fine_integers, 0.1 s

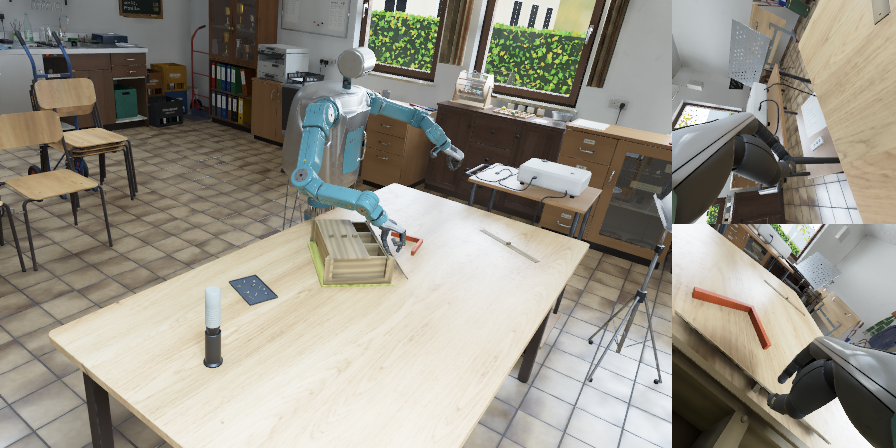R 500 -456 50, 9 6 -99, 82 57 11, 10, tips 15 29 124, 15 64 125, 6 44 75. L 544 279 181, -8 50 -86, -97 -25 -6, 0, tips 15 -42 123, 17 -50 124, 7 -45 63. Base. Camera 887 -2039 841, -33 85 -40, 91 40 10
50020,-45562,4987,14289,27349,1419,965,1504,2915,12407,1509,6403,12516,597,4357,7452,54389,27913,18122,-21672,16472,5317,0,1525,-4195,12310,1701,-5005,12385,651,-4527,6312,0,0,0

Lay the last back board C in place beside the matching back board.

49956,-45482,4462,14292,27346,1411,949,1558,2953,12383,1512,6473,12518,617,4363,7374,54403,27927,18116,-21671,16471,5321,47,1632,-4783,12113,1785,-4407,12113,650,-4505,6325,0,3,4
